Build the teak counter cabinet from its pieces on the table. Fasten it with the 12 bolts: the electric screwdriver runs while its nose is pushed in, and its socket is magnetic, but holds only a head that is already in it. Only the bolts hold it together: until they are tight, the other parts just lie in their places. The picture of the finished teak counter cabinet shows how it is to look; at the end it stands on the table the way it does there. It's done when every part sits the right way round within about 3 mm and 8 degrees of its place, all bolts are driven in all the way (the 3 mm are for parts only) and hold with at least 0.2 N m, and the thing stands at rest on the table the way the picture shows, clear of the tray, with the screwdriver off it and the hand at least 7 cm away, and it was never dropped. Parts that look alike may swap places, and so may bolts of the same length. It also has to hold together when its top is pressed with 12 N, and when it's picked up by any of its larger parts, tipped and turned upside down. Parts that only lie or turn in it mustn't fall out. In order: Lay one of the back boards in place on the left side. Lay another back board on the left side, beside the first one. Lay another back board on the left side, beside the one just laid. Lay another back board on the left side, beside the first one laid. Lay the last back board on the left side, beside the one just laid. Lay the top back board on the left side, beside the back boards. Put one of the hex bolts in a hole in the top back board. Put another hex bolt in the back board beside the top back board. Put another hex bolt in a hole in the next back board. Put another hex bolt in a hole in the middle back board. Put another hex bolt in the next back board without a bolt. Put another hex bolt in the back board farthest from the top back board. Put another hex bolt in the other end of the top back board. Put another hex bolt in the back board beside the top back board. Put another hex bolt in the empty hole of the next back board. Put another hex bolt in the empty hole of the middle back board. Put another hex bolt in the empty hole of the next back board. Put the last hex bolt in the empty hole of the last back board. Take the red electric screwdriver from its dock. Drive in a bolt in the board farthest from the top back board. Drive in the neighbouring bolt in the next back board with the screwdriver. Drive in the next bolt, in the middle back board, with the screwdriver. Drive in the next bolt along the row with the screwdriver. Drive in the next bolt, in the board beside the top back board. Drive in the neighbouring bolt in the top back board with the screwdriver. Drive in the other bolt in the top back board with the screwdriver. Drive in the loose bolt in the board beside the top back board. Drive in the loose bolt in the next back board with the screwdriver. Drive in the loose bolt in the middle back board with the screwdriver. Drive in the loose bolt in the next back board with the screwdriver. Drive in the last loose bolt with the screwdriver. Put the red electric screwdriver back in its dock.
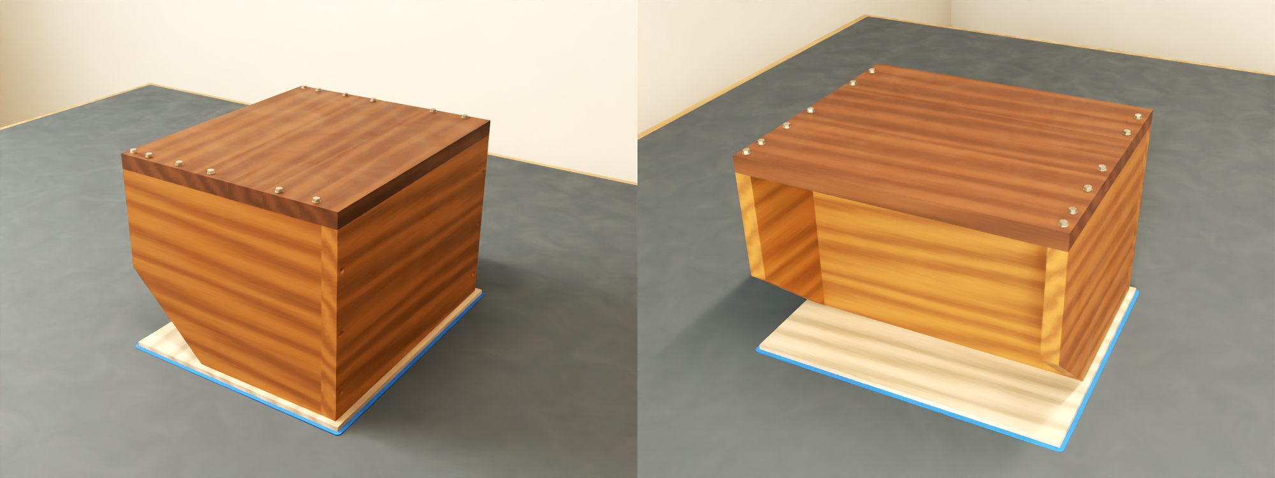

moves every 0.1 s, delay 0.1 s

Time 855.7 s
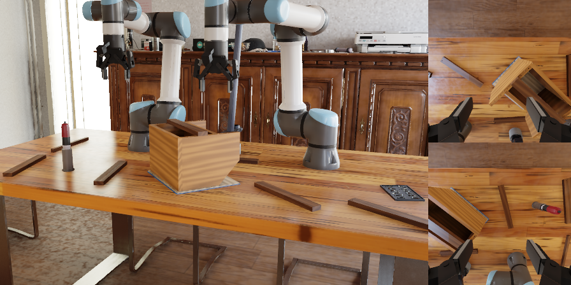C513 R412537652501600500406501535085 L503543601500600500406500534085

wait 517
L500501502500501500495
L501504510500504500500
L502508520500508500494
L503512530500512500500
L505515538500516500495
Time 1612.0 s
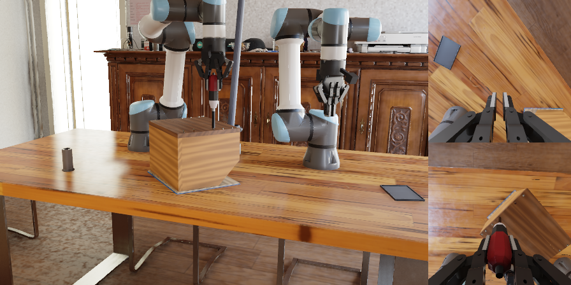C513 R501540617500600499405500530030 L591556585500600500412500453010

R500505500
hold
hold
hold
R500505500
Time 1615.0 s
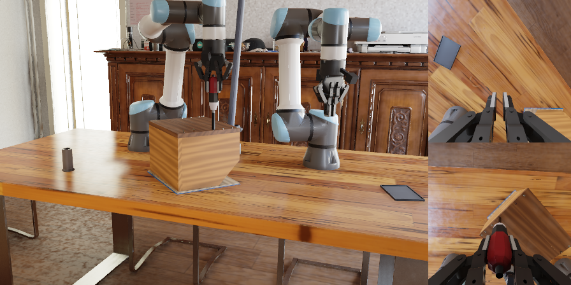C513 R501542617500600499405500530030 L591556585500600500412500453010

hold
R500505500
hold
hold
R501505500
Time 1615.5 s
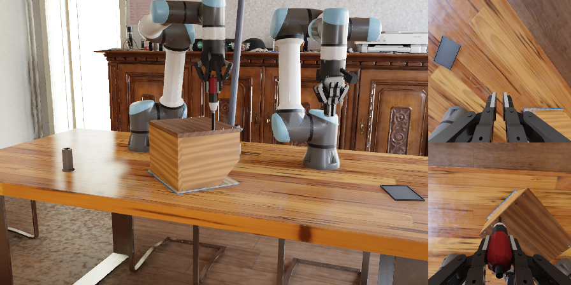C513 R501542617500600499405500530030 L591556585500600500412500453010

hold
hold
R500506500
hold
R500505500
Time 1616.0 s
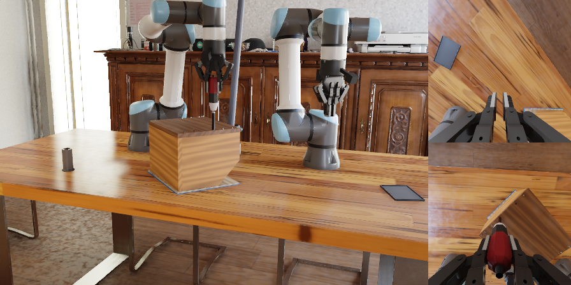C513 R501542617500600499405500530030 L591556585500600500412500453010

R500505500501500500500
hold
hold
hold
hold
hold
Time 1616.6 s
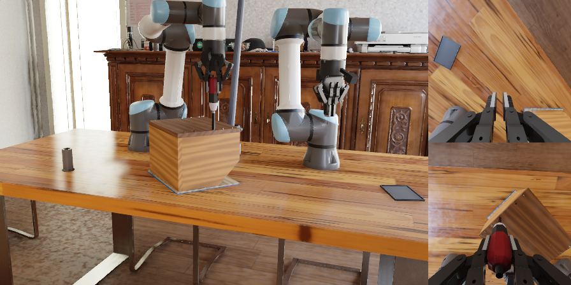C513 R501542617500600499405500530030 L591556585500600500412500453010

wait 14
R500504500
R500497500
R499490499
R497485498
R493482497
R484487492
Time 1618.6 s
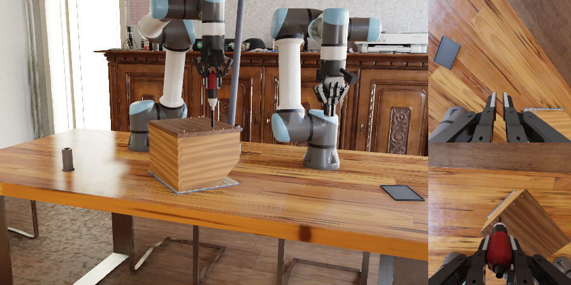C513 R500537617500600500405500530030 L591556585500600500412500453010

R474494487
R469498484
R471499485
R480503489
R489507494
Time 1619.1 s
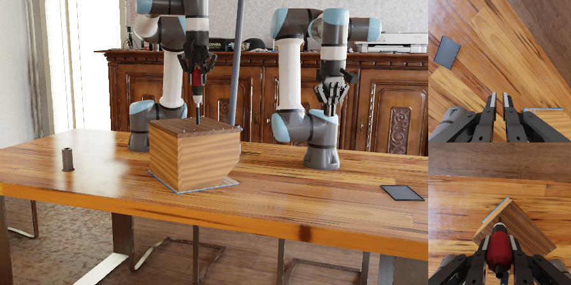C513 R486535610500600500405500530030 L591556585500600500412500453010

R496506498
R499503500
R500500500
R500500500
hold
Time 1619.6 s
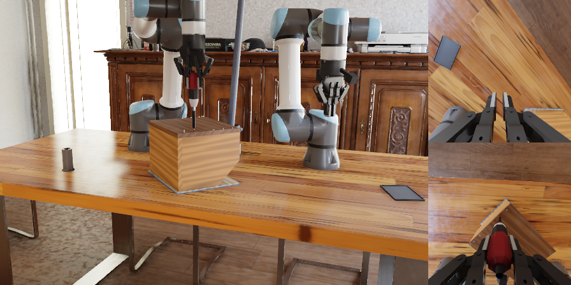C513 R485538609500600500405500530030 L591556585500600500412500453010

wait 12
R500501500
R500503500
R500504500
R500504500
R500506500
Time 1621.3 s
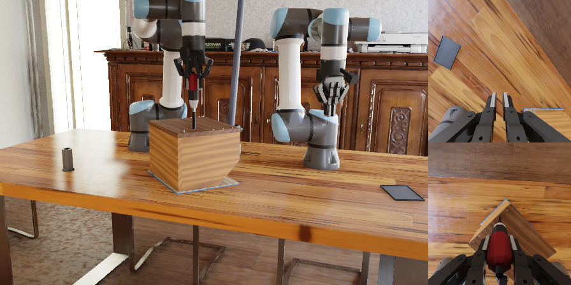C513 R485539609500600499405500530030 L591556585500600500412500453010

R500506499
hold
R499505500
hold
hold
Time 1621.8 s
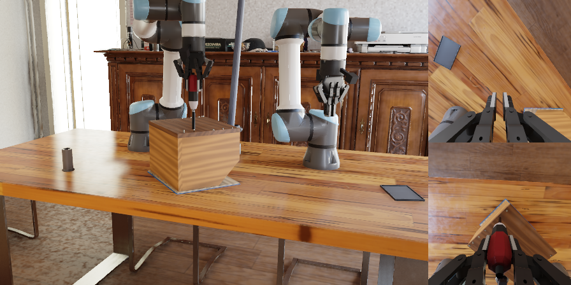C513 R485540609500600499405500530030 L591556585500600500412500453010

R500505500
hold
hold
R500505500
hold
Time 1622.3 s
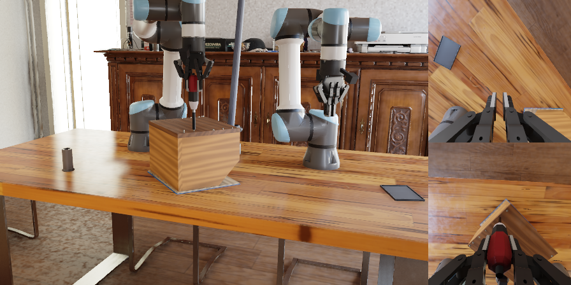C513 R485540609500600499405500530030 L591556585500600500412500453010

hold
R500505500
hold
hold
hold
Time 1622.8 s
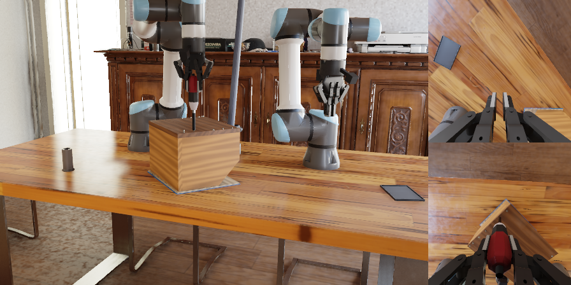C513 R485540609500600499405500530030 L591556585500600500412500453010

hold
hold
hold
hold
hold
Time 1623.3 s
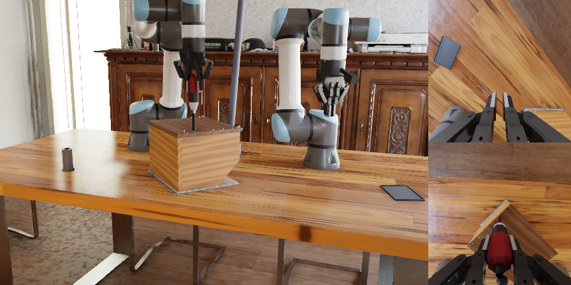C513 R485540609500600499405500530030 L591556585500600500412500453010

R500504500
R500505500
hold
hold
R500505500
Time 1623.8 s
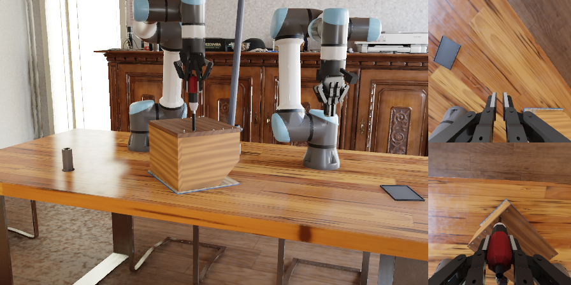C513 R485541609500600499405500530030 L591556585500600500412500453010

hold
hold
hold
R500505500
hold
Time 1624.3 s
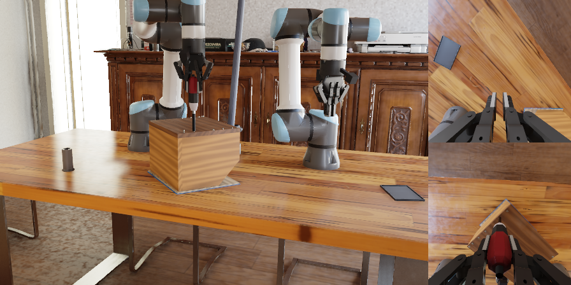C513 R485541609500600499405500530030 L591556585500600500412500453010

R500505500
hold
hold
R500505500
hold
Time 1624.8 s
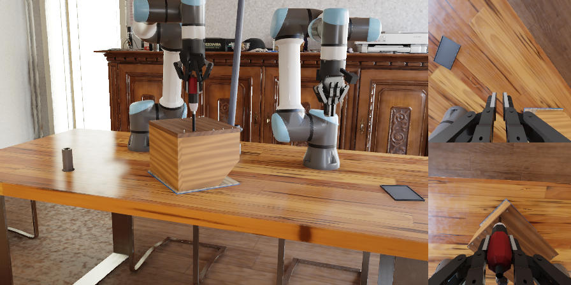C513 R485541609500600499405500530030 L591556585500600500412500453010

hold
hold
R500505500
hold
hold
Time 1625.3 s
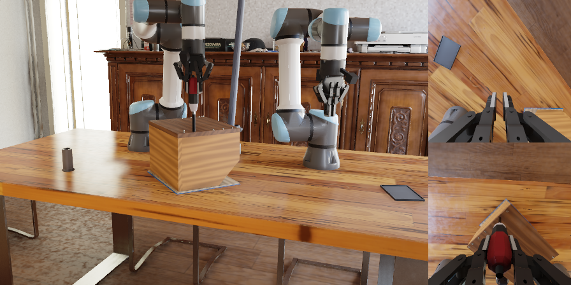C513 R485542609500600499405500530030 L591556585500600500412500453010

hold
R500505500
hold
hold
R500505500
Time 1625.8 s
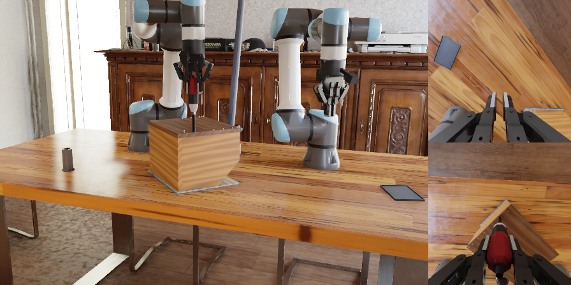C513 R485542609500600499405500530030 L591556585500600500412500453010

hold
hold
hold
hold
R500505500
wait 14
R500504500
R500498500
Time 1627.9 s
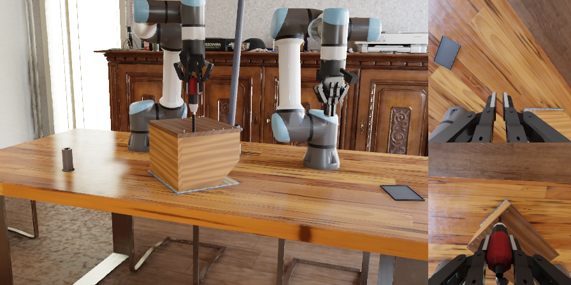C513 R485542609500600499405500530030 L591556585500600500412500453010

R500491500
R498488499
R495485497
R488489493
R482495490
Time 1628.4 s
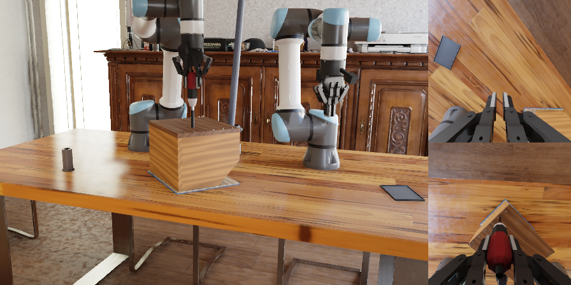C513 R483537608500600500405500530030 L591556585500600500412500453010

R482498490
R487502493
R494503497
hold
R500501500
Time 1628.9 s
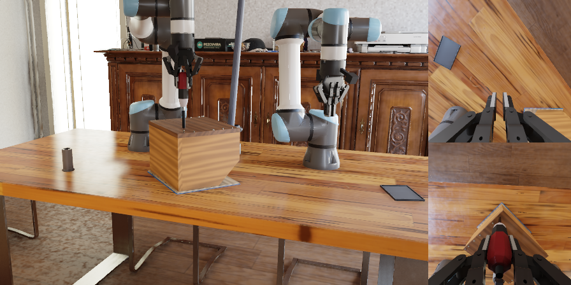C513 R476537604500600500405500530030 L591556585500600500412500453010

hold
R501500500
hold
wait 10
R500500500
R499502501
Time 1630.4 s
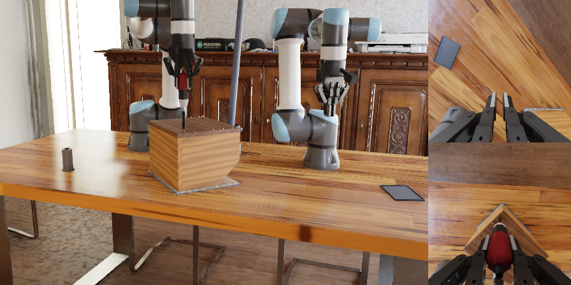C513 R477538604500600500405500530030 L591556585500600500412500453010

R499504501
R500504500
R500505500
R500506500
R500505501
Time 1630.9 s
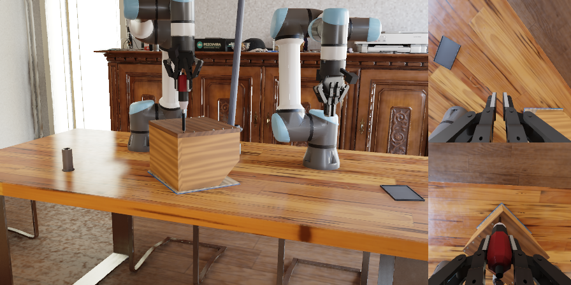C513 R476540604500600499405500530030 L591556585500600500412500453010

hold
R500504500
hold
R500505500
hold
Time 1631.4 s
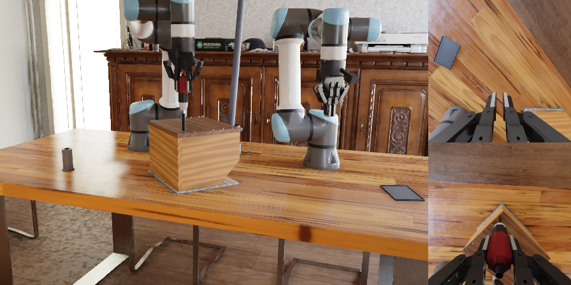C513 R476540604500600499405500530030 L591556585500600500412500453010

hold
R500505500
hold
hold
hold
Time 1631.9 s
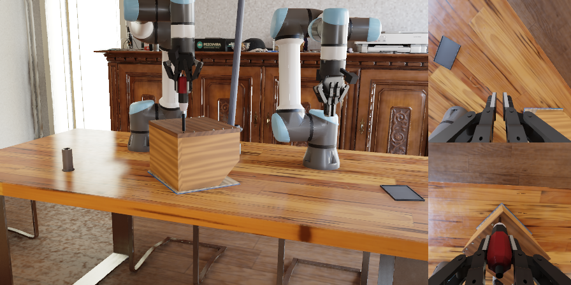C513 R476541604500600499405500530030 L591556585500600500412500453010

R500505500
hold
hold
hold
hold
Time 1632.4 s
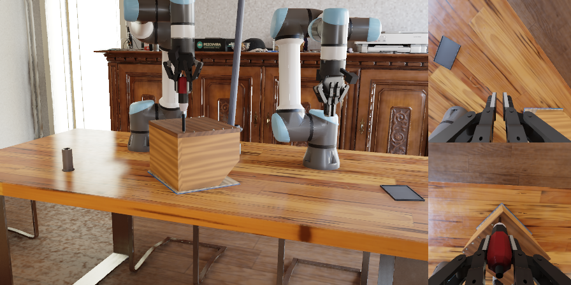C513 R476541604500600499405500530030 L591556585500600500412500453010

hold
hold
hold
hold
R500505500
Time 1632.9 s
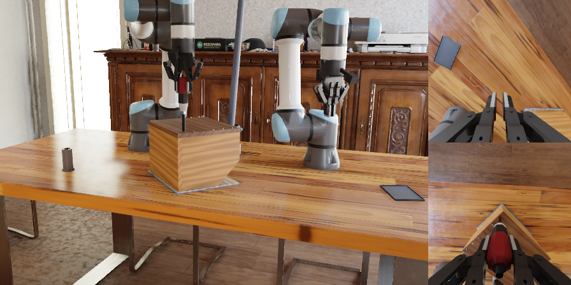C513 R476541604500600499405500530030 L591556585500600500412500453010

hold
hold
hold
R500505500
hold
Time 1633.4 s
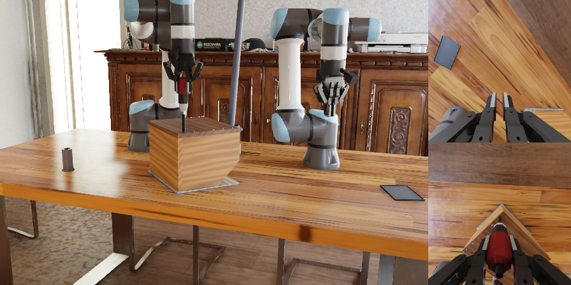C513 R476541604500600499405500530030 L591556585500600500412500453010

hold
hold
R500505500
hold
R500505500
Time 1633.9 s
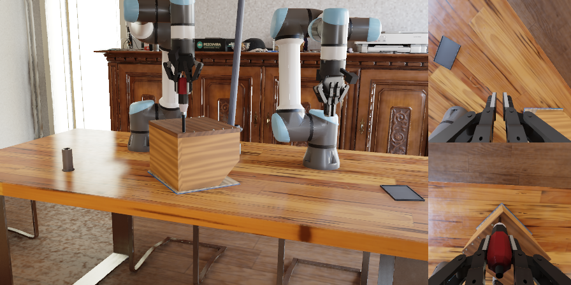C513 R476541604500600499405500530030 L591556585500600500412500453010

hold
R500505500
hold
R500505500
hold
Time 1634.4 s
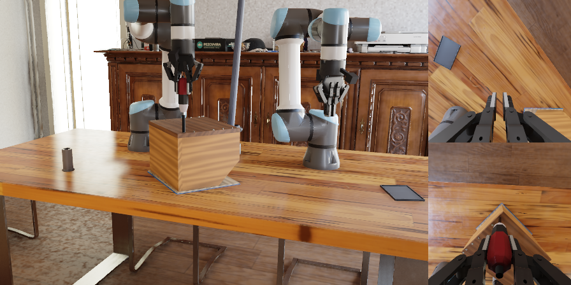C513 R476542604500600500405500530030 L591556585500600500412500453010

R500505500
hold
R500505500
hold
R500505500
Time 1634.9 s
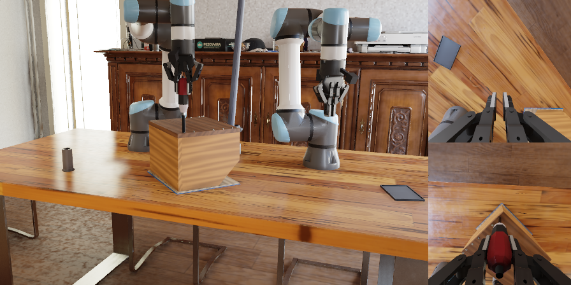C513 R476542604500600500405500530030 L591556585500600500412500453010

R500505500
hold
R500506500
hold
hold
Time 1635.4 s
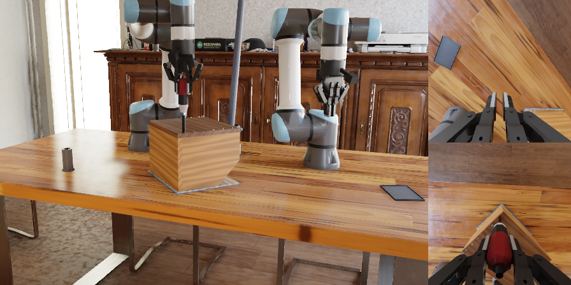C513 R476542604500600499405500530030 L591556585500600500412500453010

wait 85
R500505500
R500498500
R501488500
R500478501
R499468502
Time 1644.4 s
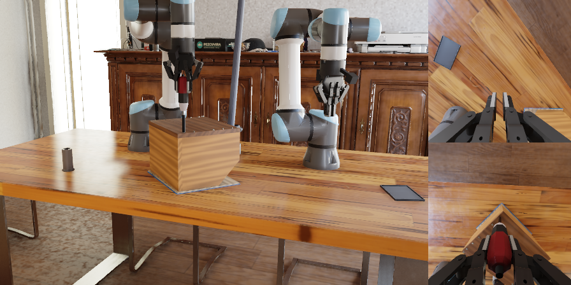C513 R476540604500600500405500530030 L591556585500600500412500453010

R488466507499500500500
R474469514
R461478519
R454491522
R452501524
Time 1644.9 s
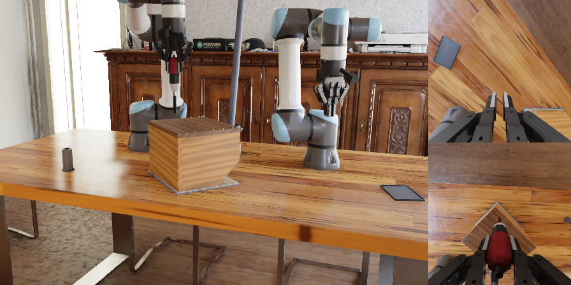C513 R466525610500600498405501530030 L591556585500600500412500453010

R452503525
R452505525
R452506526501500500500
R452507527
R454508526
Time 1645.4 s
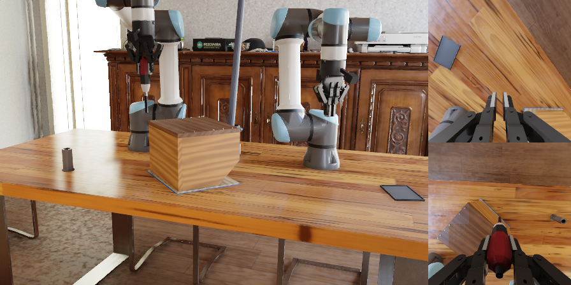C513 R440528624501600499405501530030 L591556585500600500412500453010

R454509525
R453510525
R453510525
R454510523501500502500
R453510524
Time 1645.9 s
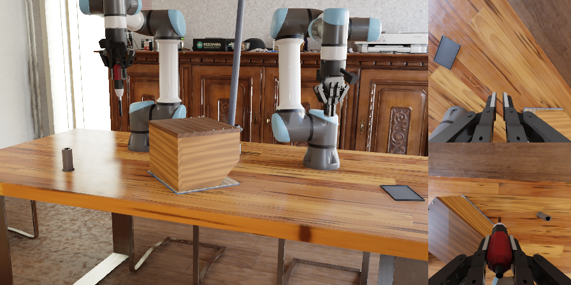C513 R415533637502600499405502530030 L591556585500600500412500453010

R454510525
R454511525
R455511524
R455512524
R455513526500500501500
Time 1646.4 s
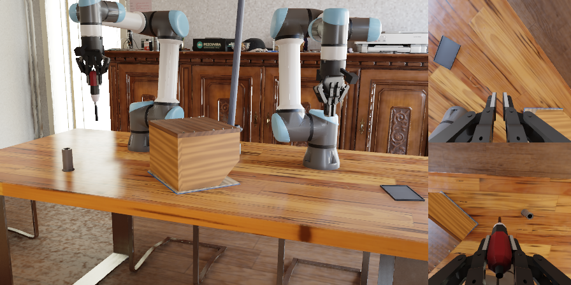C513 R390540651501600499405501530030 L591556585500600500412500453010

R455516525
R455518523
R457522522
R461526521
R470533516
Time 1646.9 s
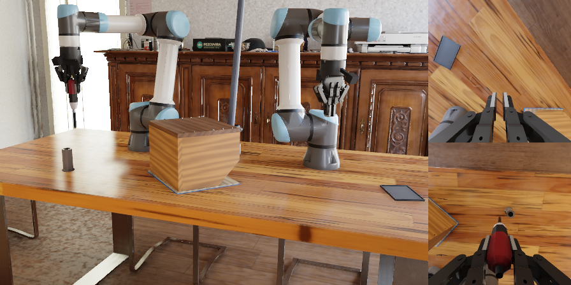C513 R366550664500600499405501530030 L591556585500600500412500453010

R481540510
R491540504501500501500
R497536501
R500535499
R500532498
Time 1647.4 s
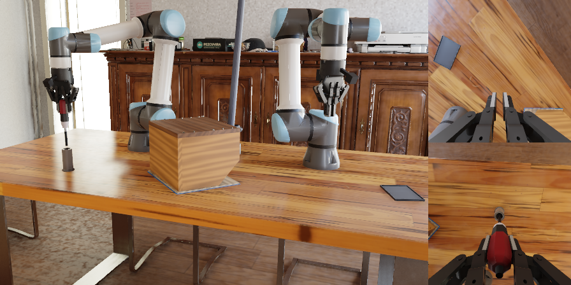C513 R356570669500600500405500530030 L591556585500600500412500453010

R500532499
R500531499
R500528500
R501522500
R501513500
